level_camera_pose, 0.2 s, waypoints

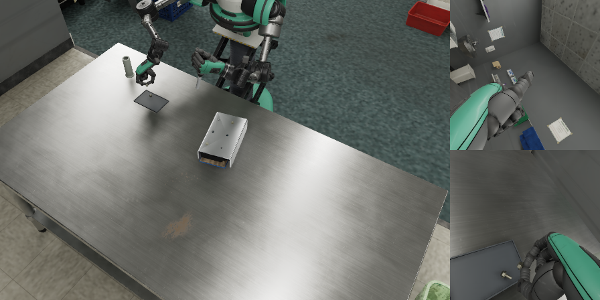R -384 1285 1463, 11 99 -12, -99 10 -12, 0, tips 19 41 105, 19 55 106, 6 45 63, -10 43 56, -22 42 51. L -120 936 1291, -60 -43 68, 69 15 71, 0, tips 67 -94 80, 22 -41 74, 5 -40 74, -11 -37 71, -27 -39 71. Base. Camera 1349, 0 77 63, 100 1 0
R404821616511599488401510488000t500500500i500500500m500500500r500500500l500500500 L470734573440457568569515571000t500500500i500500500m500500500r500500500l500500500 B500500500

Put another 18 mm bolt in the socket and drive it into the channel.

R410812613528593477405523477000t502511495i503486490 Lt496499500i500499497m500499496r500499495l500500498
